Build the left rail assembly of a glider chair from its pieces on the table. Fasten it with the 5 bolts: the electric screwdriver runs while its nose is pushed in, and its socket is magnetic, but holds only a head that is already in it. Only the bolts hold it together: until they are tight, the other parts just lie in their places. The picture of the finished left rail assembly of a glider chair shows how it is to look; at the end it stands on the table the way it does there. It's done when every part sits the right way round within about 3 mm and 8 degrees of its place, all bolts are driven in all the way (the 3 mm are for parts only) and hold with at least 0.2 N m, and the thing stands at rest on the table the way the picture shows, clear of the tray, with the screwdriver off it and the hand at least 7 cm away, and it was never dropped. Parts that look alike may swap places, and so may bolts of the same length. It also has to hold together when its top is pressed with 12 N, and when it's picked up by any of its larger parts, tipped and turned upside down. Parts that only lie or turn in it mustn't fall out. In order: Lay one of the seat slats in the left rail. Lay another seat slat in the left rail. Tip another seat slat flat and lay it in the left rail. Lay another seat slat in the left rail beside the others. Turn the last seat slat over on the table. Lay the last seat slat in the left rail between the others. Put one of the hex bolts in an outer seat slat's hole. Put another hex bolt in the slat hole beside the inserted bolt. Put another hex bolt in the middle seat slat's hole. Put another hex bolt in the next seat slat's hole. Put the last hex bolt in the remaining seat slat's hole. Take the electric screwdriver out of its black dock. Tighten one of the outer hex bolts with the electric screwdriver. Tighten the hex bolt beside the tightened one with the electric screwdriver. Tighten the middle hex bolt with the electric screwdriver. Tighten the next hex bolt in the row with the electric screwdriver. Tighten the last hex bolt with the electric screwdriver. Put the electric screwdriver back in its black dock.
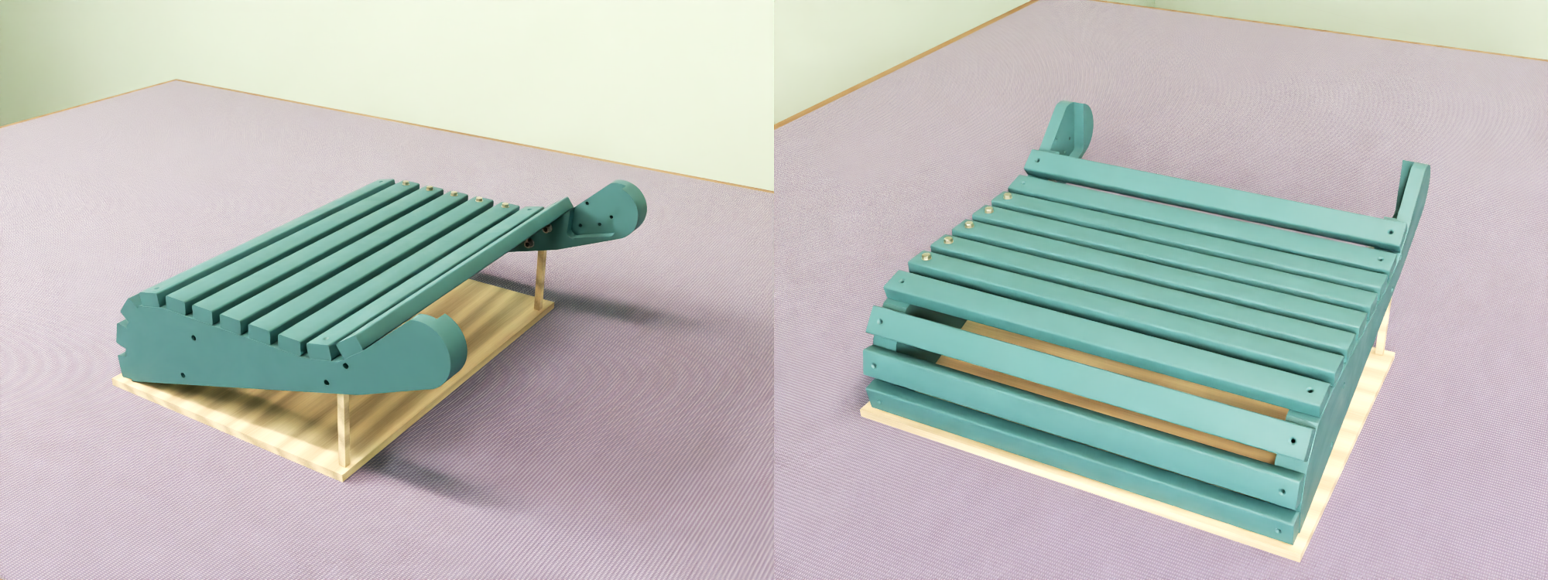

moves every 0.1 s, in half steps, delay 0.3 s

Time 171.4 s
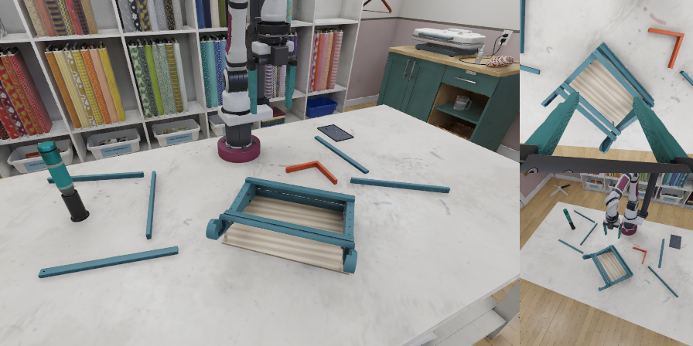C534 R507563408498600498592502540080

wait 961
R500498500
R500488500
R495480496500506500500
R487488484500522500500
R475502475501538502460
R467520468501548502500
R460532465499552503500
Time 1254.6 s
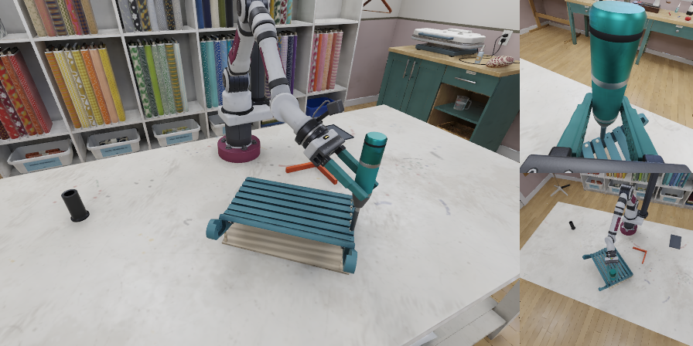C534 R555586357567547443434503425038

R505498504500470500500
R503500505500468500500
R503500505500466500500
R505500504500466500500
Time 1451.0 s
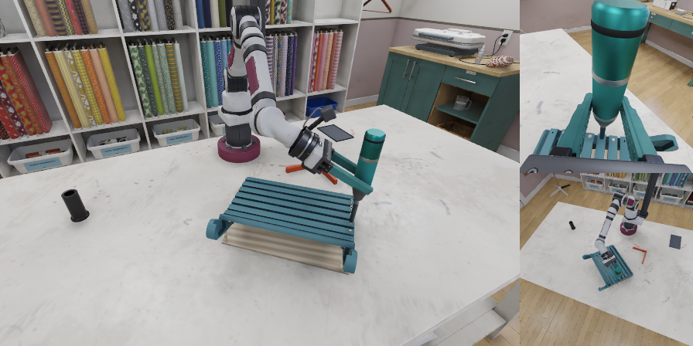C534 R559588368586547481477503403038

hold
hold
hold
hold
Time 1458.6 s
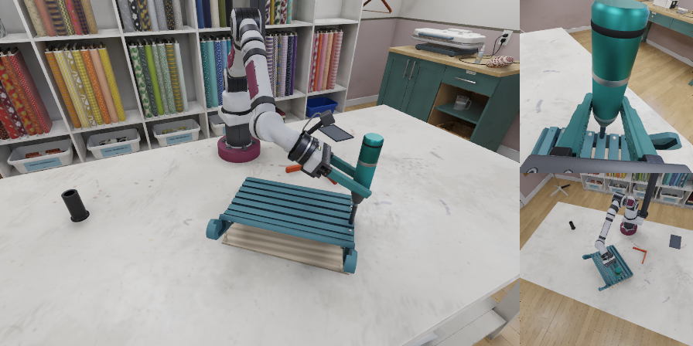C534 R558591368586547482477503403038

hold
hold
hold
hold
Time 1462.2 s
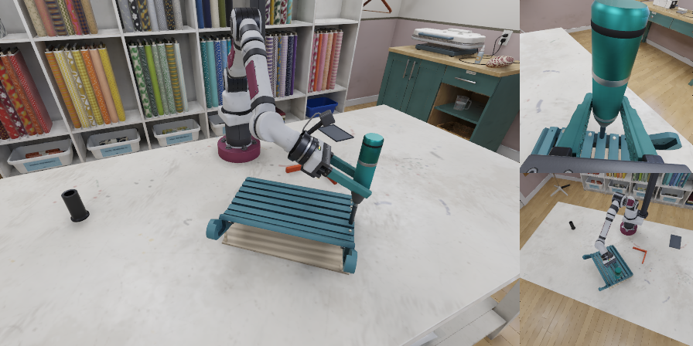C534 R558591368586547482477503403038

hold
hold
hold
hold
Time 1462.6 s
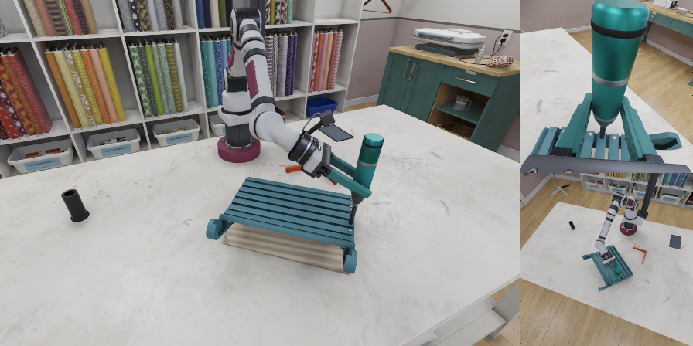C534 R558591368586547482477503403038

hold
hold
hold
hold
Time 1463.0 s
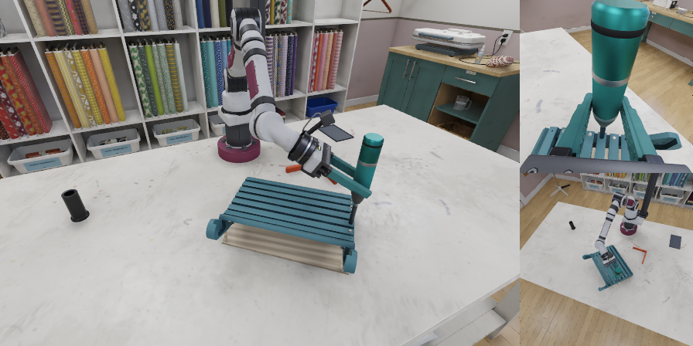C534 R558591368586547482477503403038

hold
hold
hold
hold
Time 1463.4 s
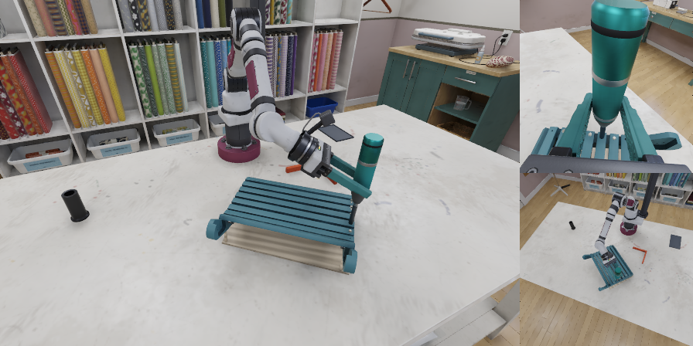C534 R558591368586547482477503403038

hold
hold
hold
hold
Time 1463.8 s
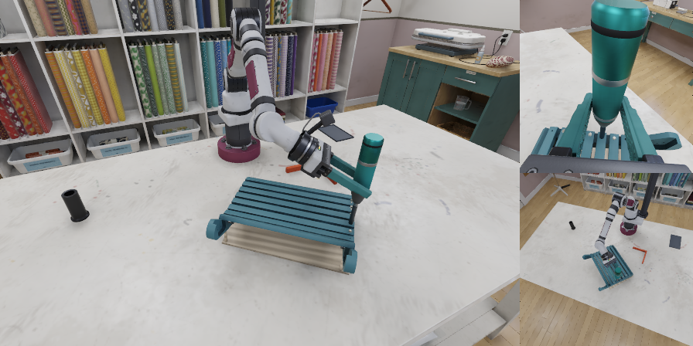C534 R558591368586547482477503403038

hold
hold
hold
hold
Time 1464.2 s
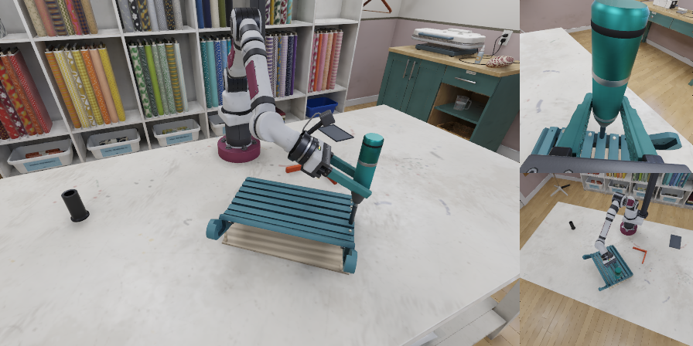C534 R558591368586547482477503403038

hold
hold
hold
hold
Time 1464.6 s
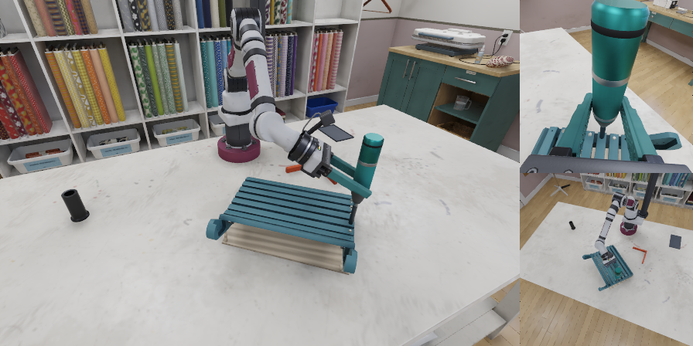C534 R558591368586547482477503403038

hold
hold
hold
hold
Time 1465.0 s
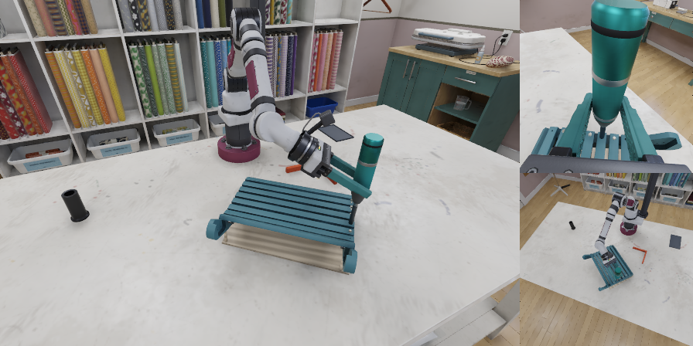C534 R558591368586547482477503403038

hold
hold
hold
hold
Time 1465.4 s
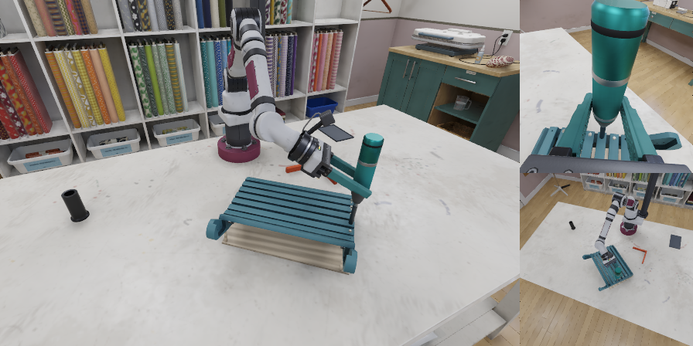C534 R558591368586547482477503403038

hold
hold
hold
hold
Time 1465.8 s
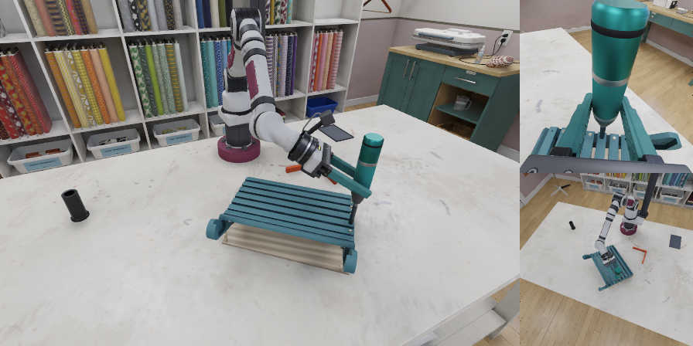C534 R558591368586547482477503403038

hold
hold
hold
hold
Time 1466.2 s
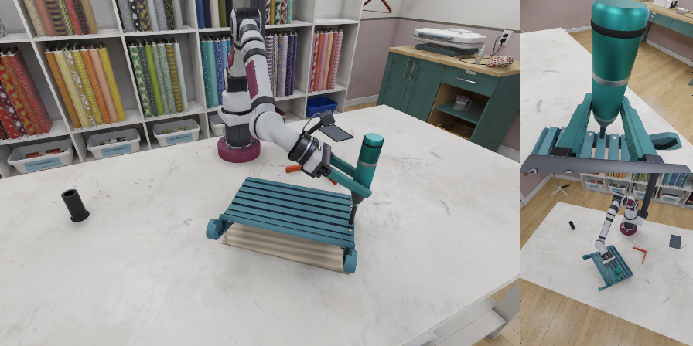C534 R558591368586547482477503403038

hold
hold
hold
hold
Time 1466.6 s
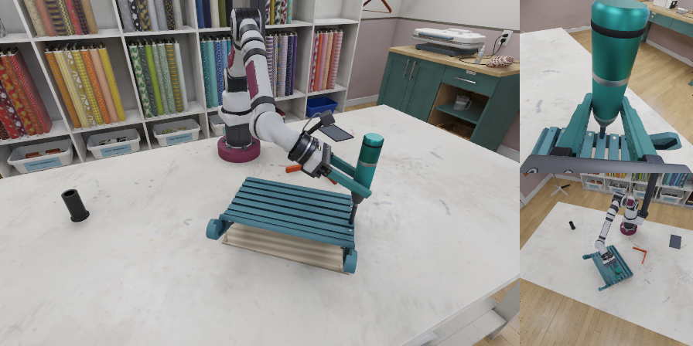C534 R558591368586547482477503403038

hold
hold
hold
hold
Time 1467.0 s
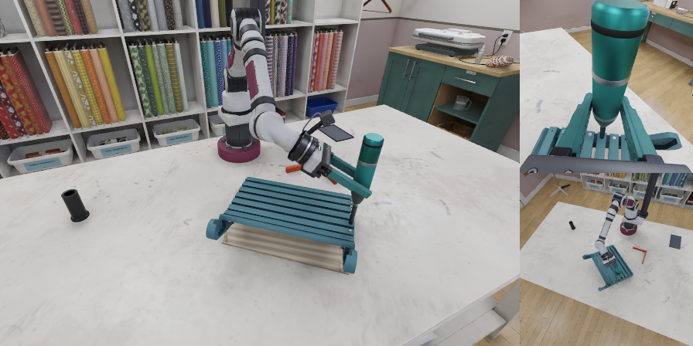C534 R558591368586547482477503403038

hold
hold
hold
hold
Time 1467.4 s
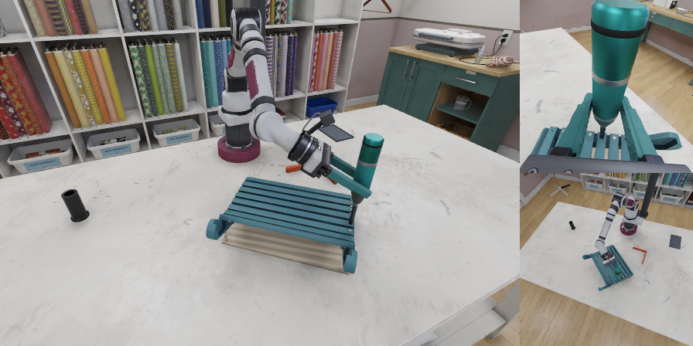C534 R558591368586547482477503403038

hold
hold
hold
hold
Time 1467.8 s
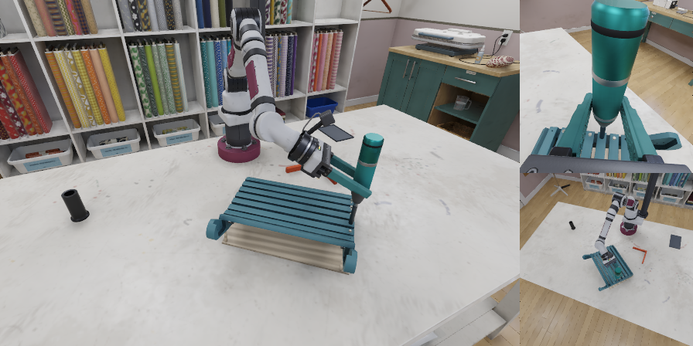C534 R558591368586547482477503403038

hold
hold
hold
hold
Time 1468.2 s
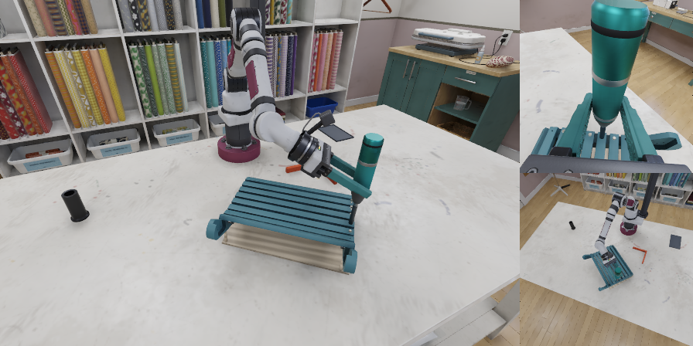C534 R558591368586547482477503403038

hold
hold
hold
hold
